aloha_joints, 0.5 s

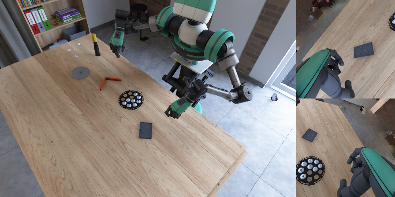R joints 69 49 -29 114 73 -97 16, 490 -177 1094, 0 -1 -100, 84 53 0, 26, tips 16 18 107, 17 76 108, 6 44 74, -10 40 66, -21 39 60. L joints 22 53 -3 122 57 -82 10, 479 275 931, 0 0 -100, -94 35 0, 26, tips 16 -19 107, 16 -75 108, 6 -43 74, -10 -40 66, -21 -39 59. Torso joints 231. Base. Camera 1018 622 1774, -45 -48 -75, -73 68 1
[0.383, 0.921, -0.059, 2.137, 0.991, -1.436, 0.166, 0.27, 0.016, -0.019, 0.107, 0.016, -0.075, 0.108, 0.006, -0.043, 0.074, -0.010, -0.040, 0.066, -0.021, -0.039, 0.059, 1.206, 0.848, -0.508, 1.996, 1.277, -1.690, 0.278, 0.27, 0.016, 0.018, 0.107, 0.017, 0.076, 0.108, 0.006, 0.044, 0.074, -0.010, 0.040, 0.066, -0.021, 0.039, 0.060, 0.231, 0.000, 0.000, 0.000]

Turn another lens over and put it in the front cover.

[0.387, 0.920, -0.064, 2.139, 0.988, -1.438, 0.170, 0.27, 0.016, -0.019, 0.107, 0.016, -0.075, 0.108, 0.006, -0.043, 0.074, -0.010, -0.040, 0.066, -0.022, -0.039, 0.060, 1.202, 0.852, -0.504, 1.996, 1.280, -1.687, 0.275, 0.28, 0.016, 0.018, 0.107, 0.017, 0.076, 0.108, 0.006, 0.044, 0.074, -0.010, 0.040, 0.066, -0.021, 0.039, 0.060, 0.231, 0.000, -0.083, 0.000]
